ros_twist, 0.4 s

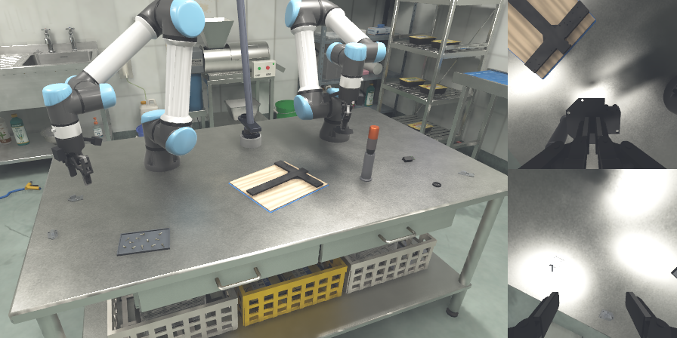R 316 -702 128, 0 1 -100, 85 53 0, 85. L 344 265 194, -3 -1 -100, -88 47 2, 7. Camera 1451 -521 700, -82 31 -48, 35 94 0

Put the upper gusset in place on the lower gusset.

right_twist: {linear: {x: -0.020, y: -0.024, z: -0.013}, angular: {x: 0.00, y: 0.00, z: -0.05}}
right_gripper: {position: 0.085}
left_twist: {linear: {x: 0.008, y: -0.192, z: -0.097}, angular: {x: 0.02, y: -0.03, z: -0.75}}
left_gripper: {position: 0.000}
